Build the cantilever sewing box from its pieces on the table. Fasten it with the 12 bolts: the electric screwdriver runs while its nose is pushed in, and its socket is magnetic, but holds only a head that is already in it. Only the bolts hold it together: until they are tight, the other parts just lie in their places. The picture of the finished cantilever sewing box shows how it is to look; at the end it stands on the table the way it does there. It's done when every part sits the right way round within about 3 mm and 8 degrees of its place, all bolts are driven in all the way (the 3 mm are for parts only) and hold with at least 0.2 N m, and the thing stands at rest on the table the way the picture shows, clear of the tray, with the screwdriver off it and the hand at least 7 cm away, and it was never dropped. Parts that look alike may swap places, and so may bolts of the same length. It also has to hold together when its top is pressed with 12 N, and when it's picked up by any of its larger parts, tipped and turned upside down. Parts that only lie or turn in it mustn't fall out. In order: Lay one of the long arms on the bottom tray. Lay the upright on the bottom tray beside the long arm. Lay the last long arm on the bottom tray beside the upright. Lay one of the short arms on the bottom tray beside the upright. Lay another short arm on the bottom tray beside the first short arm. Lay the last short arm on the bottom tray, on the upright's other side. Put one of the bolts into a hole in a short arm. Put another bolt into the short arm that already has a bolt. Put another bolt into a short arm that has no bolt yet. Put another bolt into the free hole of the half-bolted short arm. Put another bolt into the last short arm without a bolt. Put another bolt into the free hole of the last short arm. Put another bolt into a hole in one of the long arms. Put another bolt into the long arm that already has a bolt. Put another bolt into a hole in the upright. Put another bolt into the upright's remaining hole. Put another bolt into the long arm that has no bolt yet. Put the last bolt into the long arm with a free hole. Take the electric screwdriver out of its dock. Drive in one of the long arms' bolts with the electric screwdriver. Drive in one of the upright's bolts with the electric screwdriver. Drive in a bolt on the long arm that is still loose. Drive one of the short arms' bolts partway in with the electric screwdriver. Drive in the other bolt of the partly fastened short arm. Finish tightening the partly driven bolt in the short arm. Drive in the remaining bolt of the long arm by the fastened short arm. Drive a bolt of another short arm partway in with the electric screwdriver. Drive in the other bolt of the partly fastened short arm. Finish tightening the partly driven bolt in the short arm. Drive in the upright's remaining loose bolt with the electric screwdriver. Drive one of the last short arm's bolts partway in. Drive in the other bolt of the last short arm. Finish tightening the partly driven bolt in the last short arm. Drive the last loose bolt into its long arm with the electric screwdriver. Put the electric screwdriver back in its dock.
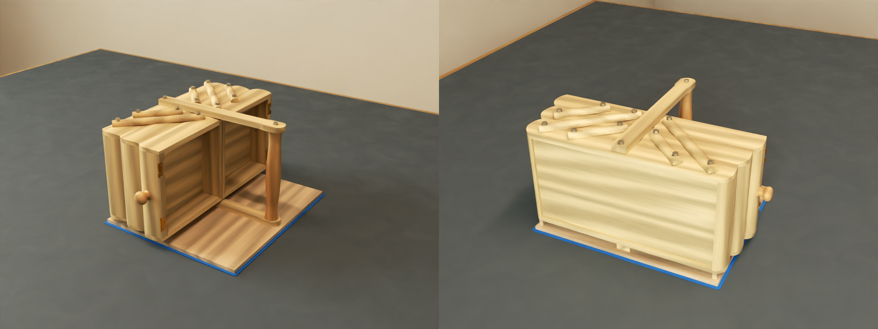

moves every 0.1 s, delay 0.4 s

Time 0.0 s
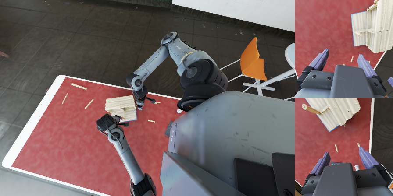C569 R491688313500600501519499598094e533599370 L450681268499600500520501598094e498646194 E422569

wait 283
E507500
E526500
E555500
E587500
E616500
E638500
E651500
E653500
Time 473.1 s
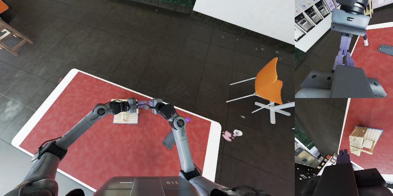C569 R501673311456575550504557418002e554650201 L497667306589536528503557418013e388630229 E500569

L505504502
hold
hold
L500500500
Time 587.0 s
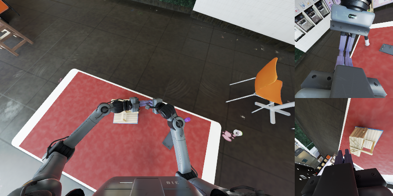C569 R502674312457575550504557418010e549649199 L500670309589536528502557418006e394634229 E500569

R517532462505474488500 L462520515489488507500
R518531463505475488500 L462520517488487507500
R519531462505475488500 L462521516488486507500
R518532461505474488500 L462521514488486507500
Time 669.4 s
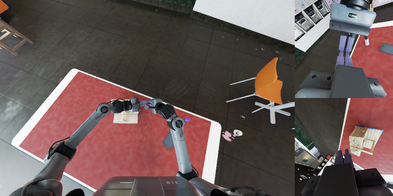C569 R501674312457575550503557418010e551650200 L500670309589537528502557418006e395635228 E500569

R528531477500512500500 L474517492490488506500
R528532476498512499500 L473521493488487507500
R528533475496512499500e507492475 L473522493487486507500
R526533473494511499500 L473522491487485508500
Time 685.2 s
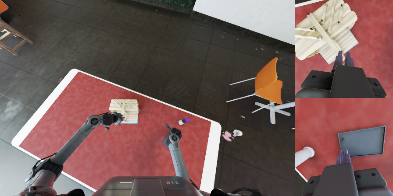C569 R560752259514599503444510418002e548646184 L445715289525593527569502427013e386632209 E500569

R471460530524488504500e511494487 L531467510515517491500
R472459530521489503500 L531468510515516491500
R471457530518490503500 L529469509514516491500
R469458530515490503500 L529470509514516491500
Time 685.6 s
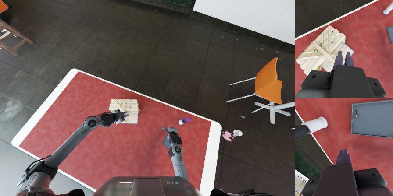C569 R549735271503588547457544421002e549639167 L457701294542583537551512415013e382630208 E500569

R471460529512490502500 L530470509514516491500
R471461528509490502500 L530469508515516491500
R470461527506490502500e505508513 L528469509515516492500
R469461526502489501500 L526472508513515492500
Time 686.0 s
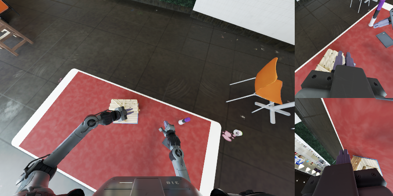C569 R536716283489569572466565432002e552637163 L470687298562567541531526409013e382629210 E500569

R469463525499489501500 L525476507512514492500
R469464523496488500500 L522483505509511494500
R471465521493487498500 L517490506506507496500
R473467521490486496500 L513497506504504498500
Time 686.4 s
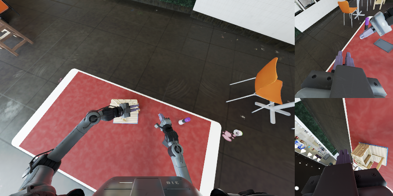C569 R522699295476558578473573437002e554640167 L483673302579550537513544411013e384630216 E500569

R475470520487486495500 L509503505
R482478515488489496500 L507505503
R490488508492493497500e486503531 L505504502
R495495502495496498500
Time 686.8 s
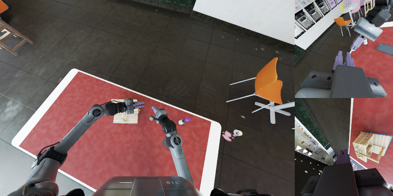C569 R509682305463562569486570430002e553645179 L493665305588537529504556417013e388632223 E500569

hold
hold
hold
hold
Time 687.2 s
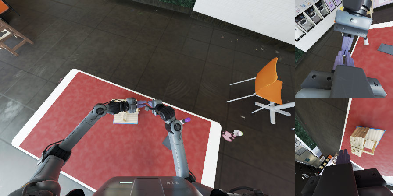C569 R507674315458574553501558419002e550649199 L502668310589537526501557418013e395635231 E500569

hold
hold
hold
hold
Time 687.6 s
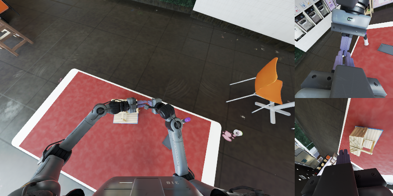C569 R500672311457575550504557418002e545648198 L496667307589537528503557418013e391634225 E500569

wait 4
L501501501
L503502502
L504504502
L506505503
L506505503
L505504502
L502503501
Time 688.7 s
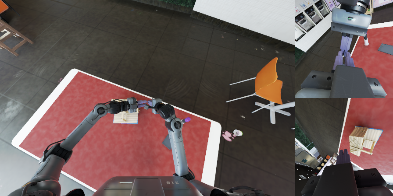C569 R500672311457575550504557418002e545648198 L497667307589537528503557418013e392634226 E500569

hold
hold
hold
hold
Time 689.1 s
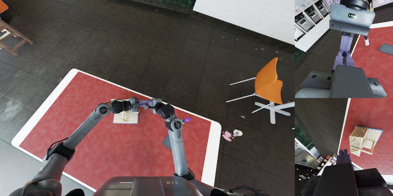C569 R500672311457575550504557418002e545648198 L499669308589537528503557418013e394635227 E500569

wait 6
L501500500500500500487
hold
L500500500
hold
hold
hold
hold
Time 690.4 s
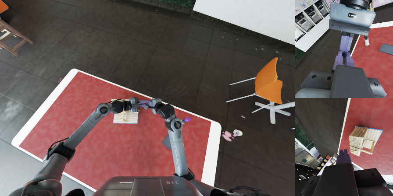C569 R500672311457575550504557418002e545648198 L499669308589537528503557418009e394635227 E500569

hold
hold
hold
hold
R500500500500500500514
R500500500500500500508
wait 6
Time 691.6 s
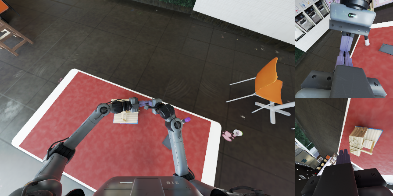C569 R500672311457576550505557418009e545648198 L499669308589537529503557418006e394635227 E500569

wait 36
R504504500 L499500500
R509509501499501500500 L497499499
R517517496497503499500e509501495 L493500499499500501500
R524525489495506497500 L490502501497499503500
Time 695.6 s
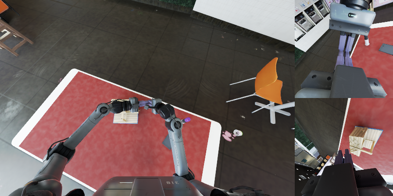C569 R500672311457575550504557418010e545648198 L499669308589537528503557418006e394635227 E500569

R530531481492508495500 L489507504495498505500
R531533474490510495500 L487511506494498507500
R530532472490511495500 L485516509493497509500
R529531473490511494500 L485521511492497511500
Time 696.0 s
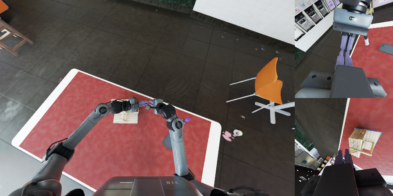C569 R504676311459577549503555417010e546648197 L498669308588537528502557418006e393634227 E500569

R528531473490511494500 L485524513492497512500
R528533471490510495500 L486524515492497512500
R529534469490510495500 L486525514491496512500
R531532470490511494500 L487524513491496512500
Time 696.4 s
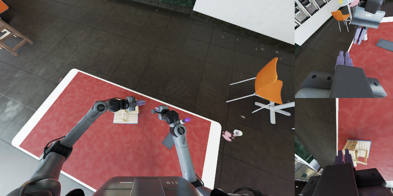C569 R518691301472586543494544410010e556648189 L492674311583548528500549413006e392633230 E500569

R531531471490511494500e521496494 L487523513491496512500
R530531472490510494500 L486523514491496512500
R529532470489510494500 L486523514491496512500
R530533468489511495500 L486522514491497512500
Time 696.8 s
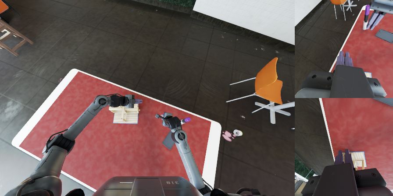C569 R530705289485593533483531406010e566647183 L485685316572565524497537407006e394631238 E500569

R530534467490511495500 L486522514491497512500
R529533466490511494500 L486523514491496512500
R530532468489511494500e507499501 L487523512491496512500
R531532470489511494500 L488521511492497511500
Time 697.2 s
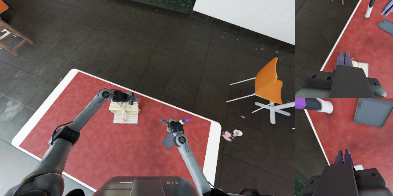C569 R544719277498598520470518406010e573645181 L479695322558579518498523403006e400629248 E500569

R529530473490510494500 L490519510494498508500
R524529475491510495500 L491517507495498507500
R518526480493508496500 L494513505497498505500
R512522487496504498500 L498509503499499503500
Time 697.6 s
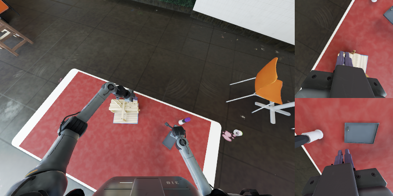C569 R558735262509600503455507411010e575644179 L473706328543590508500509400006e410625259 E500569

R506516494498502499500 L499507501
R501510497 L500505500
R500505500
hold
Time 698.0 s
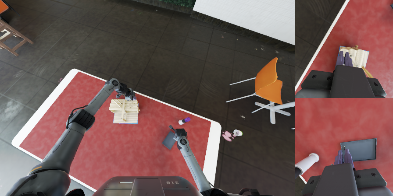C569 R569748252516598488443499418010e574645181 L469713331533594502503501400006e419621267 E500569

hold
hold
hold
hold
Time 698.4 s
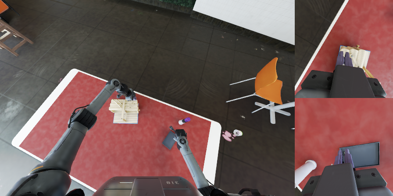C569 R571753250517598486442498419010e572646184 L469715331532595502503501400006e420621267 E500569

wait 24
R500501500 L500501500
R500504499 L500502500
R499506499 L500503500
R499506499 L500503500
R499505499 L500503500
R500506499500499500500 L500504501
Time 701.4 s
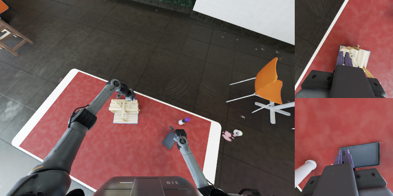C569 R571753250517598486442499419010e572646184 L469716331532595502503501400006e420621267 E500569

R500506499 L500504501
R500505499 L500503500
R500505499 L500503500
R500505499 L500504500
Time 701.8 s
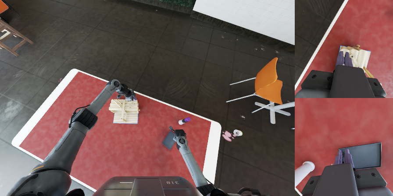C569 R570756250517598486442499419010e571647185 L469717331532595502503501400006e421621267 E500569

R500503500 L500503501
L500501500
hold
hold
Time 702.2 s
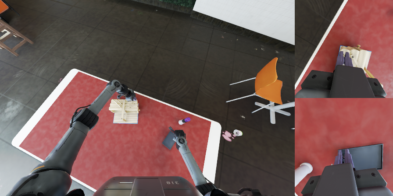C569 R570758249517598486442498418010e571647186 L469719332532595502503501400006e422621268 E500569

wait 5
R501501501
hold
R500501501
hold
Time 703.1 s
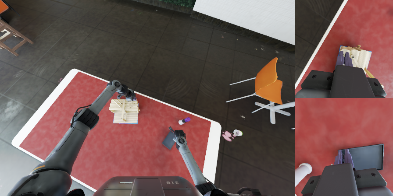C569 R570759249517598486442499418010e571647186 L469719332532595502503501400006e423621268 E500569

hold
hold
hold
hold
hold
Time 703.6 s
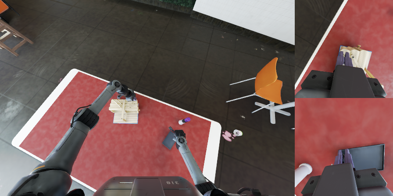C569 R571759250517598486442499418010e571647187 L469719332532595502503501400006e423621268 E500569

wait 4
L500501500
L500504500
L500504500
hold
L500501501
hold
L500500500
hold
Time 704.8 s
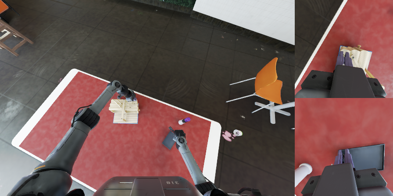C569 R571759250517598486442499418010e571647187 L469720332532595502503501400006e424621268 E500569

hold
hold
hold
hold
hold
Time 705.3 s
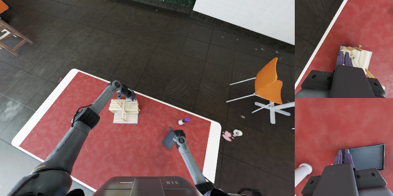C569 R571759250517598486442499418010e571647187 L469720332532595502503501400006e424621268 E500569

hold
R500501500 L500501500
R500502499 L500503500
R500502499 L500503499
R500502500 L499503499
hold
L500501500499500500500
R500501499 L500501500
L499501499
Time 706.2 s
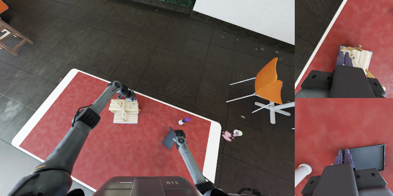C569 R571760249517598486442499418010e570648187 L469721332532595502503501400006e425621268 E500569

R499501499 L499501499
R499501500 L499502499
L499503499
R500501500 L499503499
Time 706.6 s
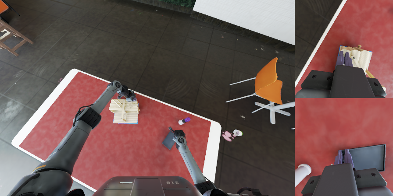C569 R571760249517598486442499418010e570648187 L469722332532595501503500400006e426621269 E500569

L499503499
hold
hold
hold
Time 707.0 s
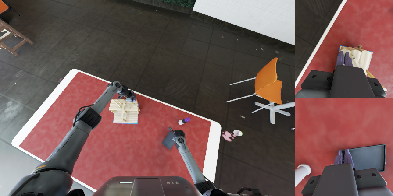C568 R571761249517598486442499418010e570648187 L469723332533595501503500400006e426621269 E500569

hold
hold
Re455503503
hold
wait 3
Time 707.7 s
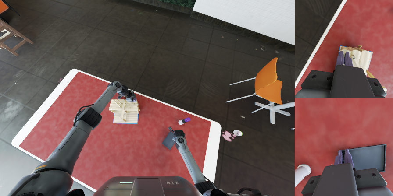C568 R571761249517598486442499418010e570648188 L469723332533595501503500400006e426621269 E500569

R500501499
R500501499500500500497 L498503498500500500515
L498503498500500500507
R500501499500500500497 L498503498500500501500
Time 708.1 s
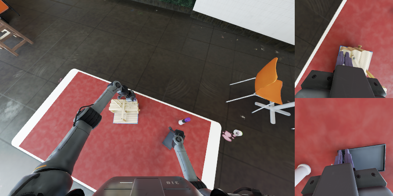C568 R570761250517598486442498418010e559648188 L469722332533595501503500400006e426621269 E500569

R500501499500500500497
R500501499500500500497
hold
hold
hold
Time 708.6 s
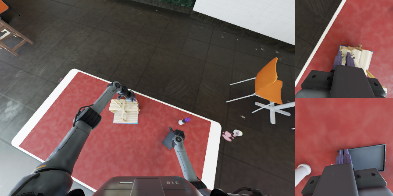C568 R571761250517598486443499418003e559648188 L468723331532595501503500400021e426621269 E500569

hold
hold
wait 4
L500500500
hold
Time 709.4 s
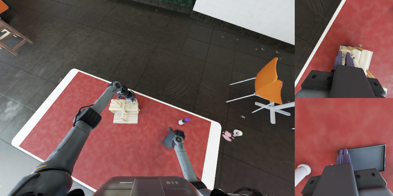C569 R571761249517598487443499418002e559648188 L468723331532595501503500400013e426621269 E500569

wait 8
R500498500 L500498500
R501490501502499500500 L501495500
R499481507507498502500 L502490499501500498500
R495473516515496504500 L503484496503501496500
R491468527521493505500 L504478493505502494500
R490468538525491506500e488489475 L507473491506503492500
R488468546527491507500 L510470488507503490500
R484466546525491507500 L513468485509503488500
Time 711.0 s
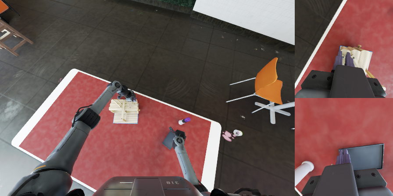C568 R571756251516598491444502417002e559647183 L469721331533594502503501400013e423622268 E500569

R480465544522491506500e498497494 L513468483510504487500
R480466542520492506500 L512469483510504487500
R478467542519492505500 L513469484509504487500
R472468540517492505500 L514469483509504487500
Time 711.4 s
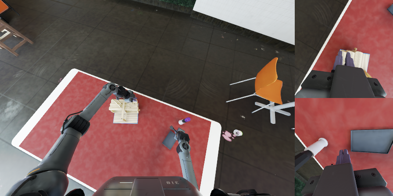C569 R566742266505596527452526416002e553642172 L472709327543590509500510401013e409626258 E500569

R469469536514492504500 L515470483510504487500
R470468532512492503500 L515471483510504487500e488505473
R470467529510491503500 L514470483509504487500
R468466527509491503500 L513470483509504487500
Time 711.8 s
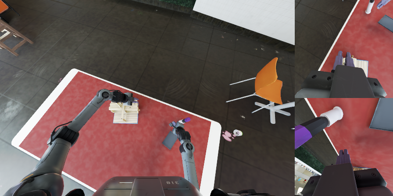C569 R556726284492583555460547422002e552642172 L478695320560578519497525403013e397629245 E500569

R466466524507491502500e501505510 L513470483510504487500
R465467521505490501500 L512472484509504488500
R464468519503490500500 L512476487508504489500
R462467517502490500500 L511480492507503490500
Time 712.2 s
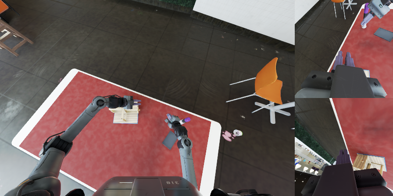C569 R543712298480571567466559427002e551643175 L484682313574563525498540408013e391631233 E500569

R461466513500489499500 L510487495505502493500
R463464508498488498500 L511493497503501495500
R465464505495488496500 L510498501502501497500
R466468502493488495500 L507503503
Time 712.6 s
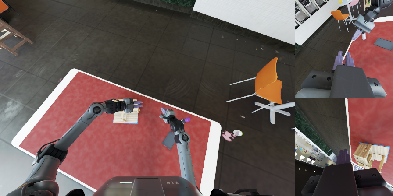C569 R527697307468565569475565428002e550645180 L490669306585545528500552415013e388631225 E500569

R470473501494489496500e495504525 L505504504
R479482500495493497500e502504522 L504504502
R489490500497496498500e504503515 L503503500
R495496500499498499500 L501501500
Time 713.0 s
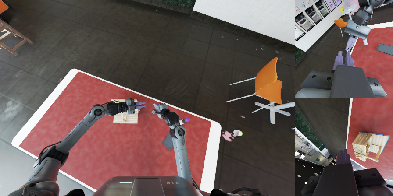C569 R510682311460569561491563423002e547647188 L494666305589536528503557418013e389633223 E500569

hold
hold
hold
hold
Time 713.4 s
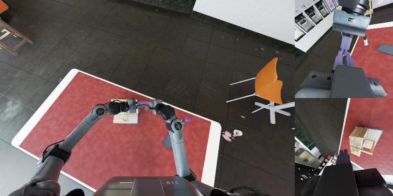C569 R501673311457575551503557418002e547649197 L496667306589536528503557418013e391634225 E500569

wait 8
L502502501
L504504502
L506505503
L507505503
L506504502
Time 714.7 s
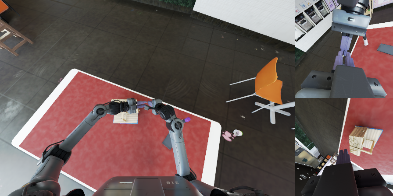C569 R500673311457575550504557418002e547649197 L496667306589536528503557418013e391634225 E500569

L504503502
hold
hold
hold
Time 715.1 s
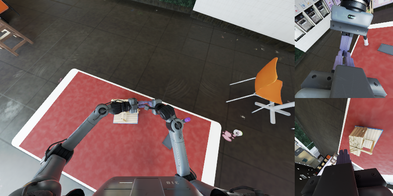C569 R500673311457575550504557418002e547649197 L498669307589536528503557418013e393635226 E500569

hold
hold
hold
hold
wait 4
